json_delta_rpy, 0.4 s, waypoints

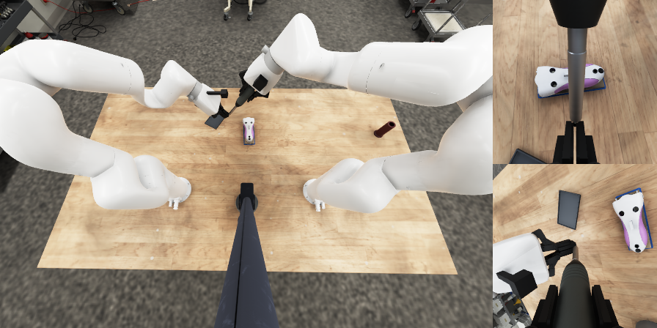R 380 2 293, 5 52 -85, -30 -80 -51, 32. L 393 115 154, -7 -63 -77, -99 10 1, 2. Camera -104 1 782, 36 0 -93, 1 -100 0

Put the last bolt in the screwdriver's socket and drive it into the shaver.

{"right": {"position": {"x": 0.0, "y": 0.0, "z": 0.9}, "rotation": {"roll": 0.1, "pitch": 0.0, "yaw": 0.0}, "grip": 0.22}, "left": {"position": {"x": -0.3, "y": -1.7, "z": 2.5}, "grip": 0.00}}
